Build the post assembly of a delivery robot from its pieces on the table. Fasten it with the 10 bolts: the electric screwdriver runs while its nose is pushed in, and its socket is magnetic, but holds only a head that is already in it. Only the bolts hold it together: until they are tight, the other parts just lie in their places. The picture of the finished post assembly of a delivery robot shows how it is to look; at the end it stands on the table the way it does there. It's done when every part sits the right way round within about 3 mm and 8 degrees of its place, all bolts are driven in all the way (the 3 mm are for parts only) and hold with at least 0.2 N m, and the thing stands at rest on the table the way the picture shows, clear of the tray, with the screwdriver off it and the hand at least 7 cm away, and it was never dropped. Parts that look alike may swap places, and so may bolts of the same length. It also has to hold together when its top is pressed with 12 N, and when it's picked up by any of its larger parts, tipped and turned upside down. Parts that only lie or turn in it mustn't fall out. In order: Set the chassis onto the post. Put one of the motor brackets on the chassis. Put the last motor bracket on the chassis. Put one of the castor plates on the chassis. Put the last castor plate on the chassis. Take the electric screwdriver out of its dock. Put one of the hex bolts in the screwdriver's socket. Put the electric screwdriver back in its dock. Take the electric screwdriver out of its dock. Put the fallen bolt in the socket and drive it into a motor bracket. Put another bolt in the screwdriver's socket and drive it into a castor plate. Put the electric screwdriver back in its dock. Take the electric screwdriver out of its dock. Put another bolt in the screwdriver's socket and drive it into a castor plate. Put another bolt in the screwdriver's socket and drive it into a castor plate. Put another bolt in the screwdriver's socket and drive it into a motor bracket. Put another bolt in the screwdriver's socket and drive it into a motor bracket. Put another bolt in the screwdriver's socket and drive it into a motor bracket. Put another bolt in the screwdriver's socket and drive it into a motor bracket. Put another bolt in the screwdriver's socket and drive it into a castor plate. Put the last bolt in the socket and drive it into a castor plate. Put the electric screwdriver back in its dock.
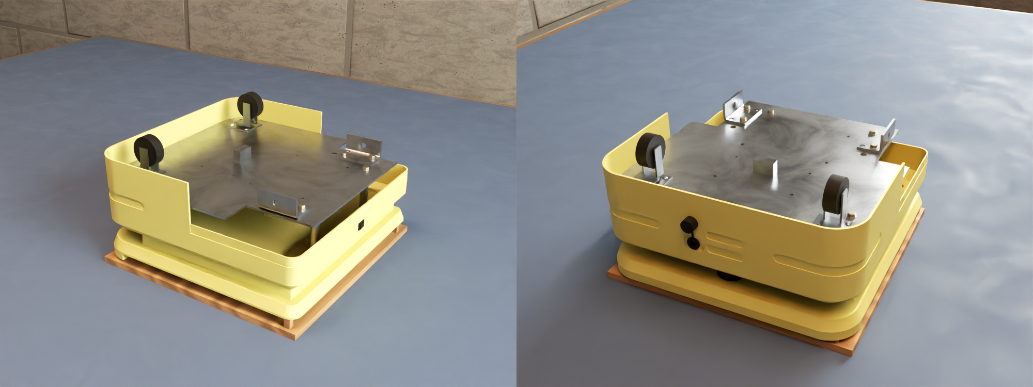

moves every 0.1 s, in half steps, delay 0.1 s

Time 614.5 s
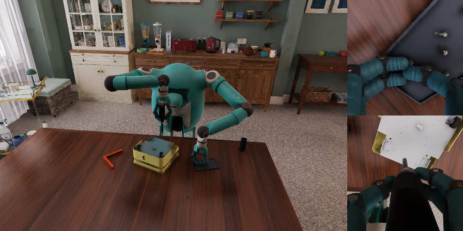C527 R484663557497600501400497501022t500480646i512520646m488519647e412612565 L541731531495600500578504438000t500506629i512496630m488495630e609650559

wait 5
Li500502500m500501500
L500498500t500498499
L501496502
L500488500m500502499
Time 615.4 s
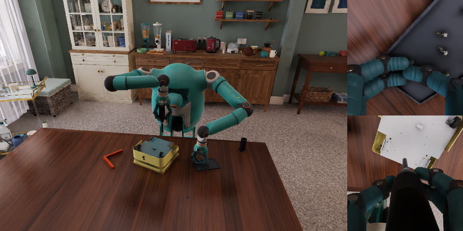C527 R484663557497600501400497501022t500480646i512520646m488519647e412612565 L541731531495600500578504438000t500506629i512496630m488496630e609650559

L500482500
L500476500
L499472498t500498499
L499474498
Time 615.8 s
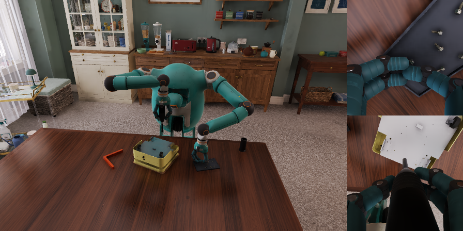C527 R484663557497600501400497501022t500480646i512520646m488519647e412612565 L541727531495600500578504438000t500506629i512496630m488496630e610649559

L499482498
L498490501t500497499i500502499
Lt500497498m500502499
L500500500t500496498i500503498m500503499
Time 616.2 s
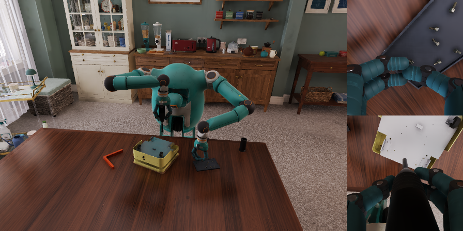C527 R484663557497600501400497501022t500480646i512520646m488519647e412612565 L541723531495600500578504438000t500505629i512496630m488496630e611647559

hold
Lt500496497i500504498
Lm500503498
Lt500496497
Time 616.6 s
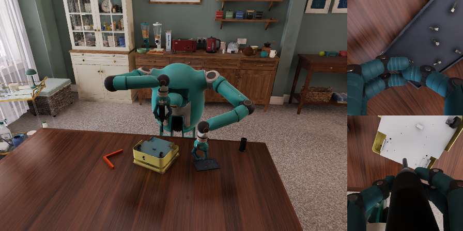C527 R484663557497600501400497501022t500480646i512520646m488519647e412612565 L541724531495600500578504438000t500505629i512496630m488497630e611647559

Lt500495497m500504498
Li500505498
Li500505497
hold
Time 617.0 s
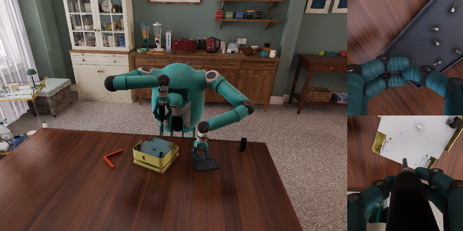C527 R484663557497600501400497501022t500480646i512520646m488519647e412612565 L541724531495600500578504438000t500505629i512497630m488497630e611647559

hold
hold
Lt500494496m500504498
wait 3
L500494500t500495497
R503498501 L503480501
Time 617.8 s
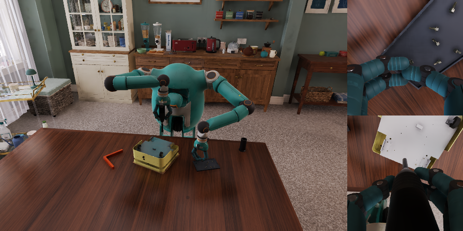C527 R484663557497600501400497501022t500480646i512520646m488519647e412612565 L541724531495600500578504438000t500505629i512497630m488497630e611647559

R505498502 L500464500497506504500
R510498502 L493450499496518509500
R514498502 L484452499492532515500
R517498503 L479472499488546520500
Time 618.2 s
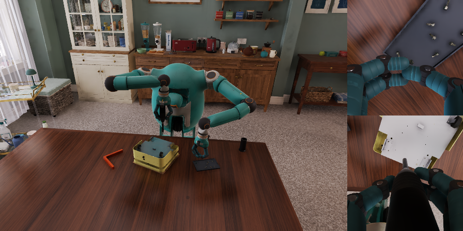C527 R485663557497600501400497501022t500480646i512520646m488519647e413612564 L540716531491600498574505433000t500505629i512497630m488497630e613643559

R521498502 L476488501482554523500
R526496502 L475490504479554524500
R529498503 L478488505477554525500e526494520
R530500502 L479486506476554523500
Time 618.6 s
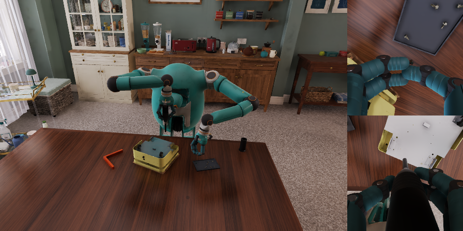C527 R490663557497600501400497501022t500480646i512520646m488519647e418612562 L534712531474596493543505410000t500505629i512497630m488497630e618642563

R530500502 L480488510472552521500
R530500502 L483494511468550521500
R531500504 L486498512466550522500
R533498503 L486500516465550520500
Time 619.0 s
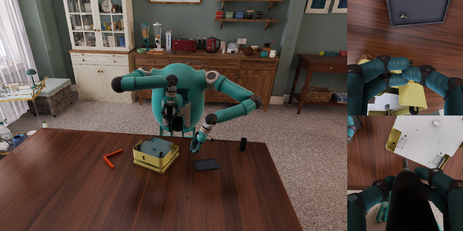C527 R497663558496600501400496501022t500480646i512520646m488519647e424612559 L530709533454588487505488401000t500505629i512497630m488497630e624641568

R532498501 L487502518463546519500i500504498
R531498504 L490504521459544521500
R531498504 L492502524456544520500m500503498e524500528
R533498503 L494502523455542518500
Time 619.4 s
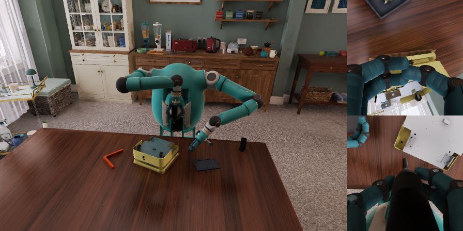C527 R505663559497600501400496501022t500480646i512520646m488519647e433611557 L526709537434574483472455415000t500505629i512497630m488497630e630643576

R532500501 L495504525454538519500
R530500502 L498504528451536518500
R528498502 L500502531451532518500e507474501
R525496501 L502502526456524516500e494456480
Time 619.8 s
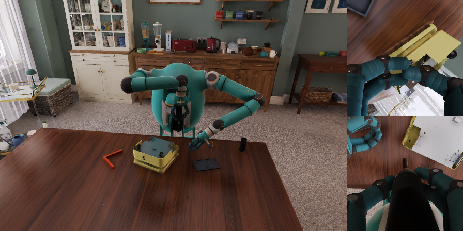C527 R511664559496600502400496501022t500480646i512520646m488519647e438611556 L525709542421559481460428443000t500505629i512497630m488497630e633643579

R523498502 L504502521462520513500e488464477
R524498503 L506504521457520513500
R527502504 L509508536452522516500
R530498502 L516508539446520517500
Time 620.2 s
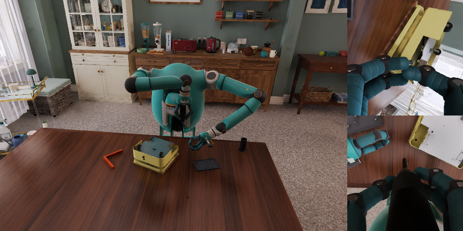C527 R516664560497600502400496501022t500480646i512520646m488519647e444611556 L526710547412543478462411477000t500505629i512497630m488497630e632637576

R531498504 L518510540442518518500
R530500502 L520508539440514519500
R530502502 L524500537439508518500t500496497
R529502503 L515492533446504517500
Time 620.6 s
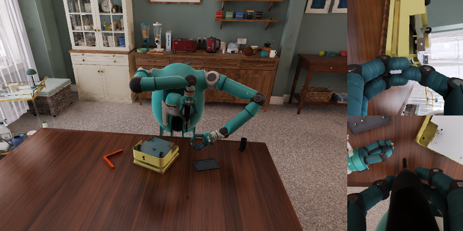C527 R523664560496600501400496501022t500480646i512520646m488519647e451611555 L530711556405521477474406522000t500505629i512497630m488497630e635644583

R525502501 L498488523455504514500
R518504500 L486488512469502509500
R512506501 L480490501487500505500
R505508502 L485494497
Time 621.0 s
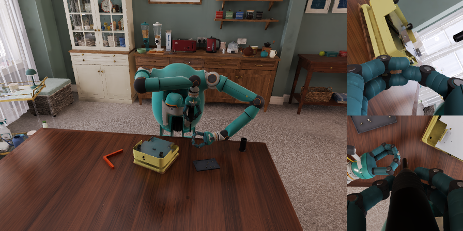C527 R529665560496600501400496501022t500480646i512520646m488519647e456611556 L530708561403503475484417553000t500505629i512497630m488497630e636651587

R503508501
R503508501
R503510501
R502510499
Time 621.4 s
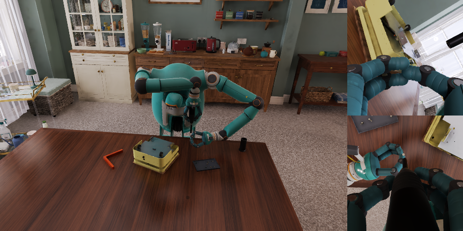C527 R530667561497600501400497501022t500480646i512520646m488519647e457612555 L528707561403502475485417554000t500505629i512497630m488497630e635652587

R500508500
R500506500
R500506500
R500506500
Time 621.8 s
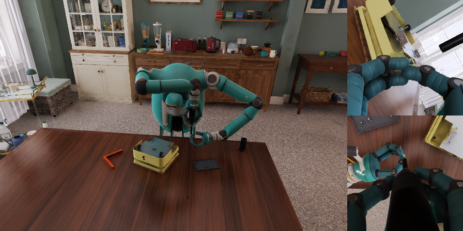C527 R530670561497600501400497501022t500480646i512520646m488519647e457614555 L528707561403502475485417554000t500505629i512497630m488497630e635652587

R501506502
R501504502
R500502500
hold
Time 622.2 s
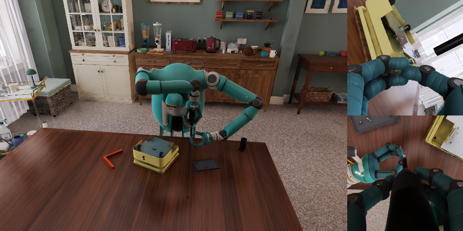C527 R530671561497600501400497501022t500480646i512520646m488519647e457615555 L528707561403502475485417554000t500505629i512497630m488497630e635652587

hold
R500498500
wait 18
L500496500
L499492498
L500488496
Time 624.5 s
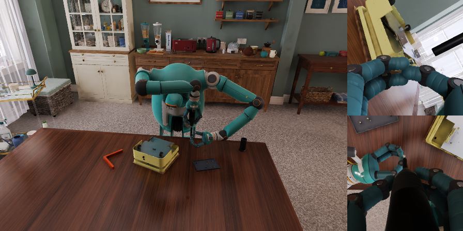C527 R530672561497600501400497501022t500480646i512520646m488519647e457615555 L528707561403502475485417554000t500505629i512497630m488497630e635652587

L499484494
L500486496
L501490497
hold
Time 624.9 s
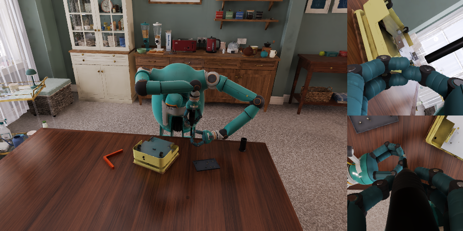C527 R530672561497600501400497501022t500480646i512520646m488519647e457615555 L528704560403502475484417554000t500505629i512497630m488497630e636650587

hold
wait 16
L501498502
L500496504
L499492507498500501500
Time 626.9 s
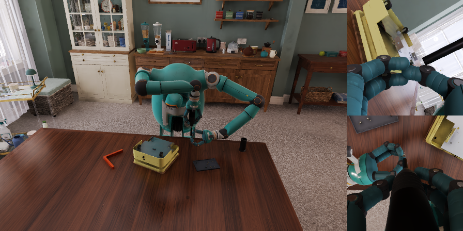C527 R530672561497600501400497501022t500480646i512520646m488519647e457615555 L528703560403502475485417554000t500505629i512497630m488497630e636649587

L499490507
L498490505
L499492503
hold
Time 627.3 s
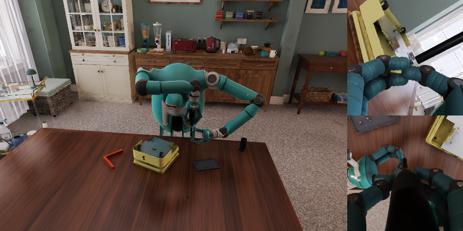C527 R530672561497600501400497501022t500480646i512520646m488519647e457615555 L528702561403501475485418555000t500505629i512497630m488497630e637649588

L500498500
hold
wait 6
L500498500
L500496500
